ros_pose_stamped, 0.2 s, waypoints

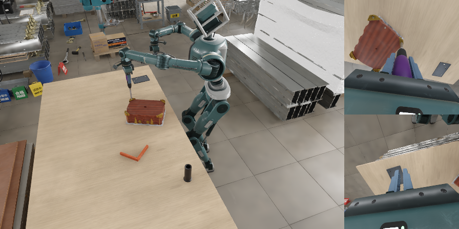R 401 -319 222, 0 0 -100, -24 97 0, 9. L 594 75 264, 1 0 -100, 31 -95 0, 34. Base. Camera 375 1562 1185, -4 -76 -65, -100 7 -2
right_pose: {position: {x: 0.4008, y: -0.3195, z: 0.2217}, orientation: {x: 0.122, y: -0.992, z: -0.001, w: 0.000}}
right_gripper: {position: 0.0092}
left_pose: {position: {x: 0.5941, y: 0.0753, z: 0.2642}, orientation: {x: 0.988, y: 0.157, z: 0.003, w: 0.002}}
left_gripper: {position: 0.0345}
base: {forward: 0.0000, left: 0.0000, turn_left: 0.000}

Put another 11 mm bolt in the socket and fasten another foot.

right_pose: {position: {x: 0.4006, y: -0.3195, z: 0.2218}, orientation: {x: 0.123, y: -0.992, z: -0.001, w: 0.000}}
right_gripper: {position: 0.0096}
left_pose: {position: {x: 0.5921, y: 0.0749, z: 0.2652}, orientation: {x: 0.988, y: 0.157, z: 0.003, w: 0.001}}
left_gripper: {position: 0.0000}
base: {forward: -0.0001, left: 0.0004, turn_left: 0.000}
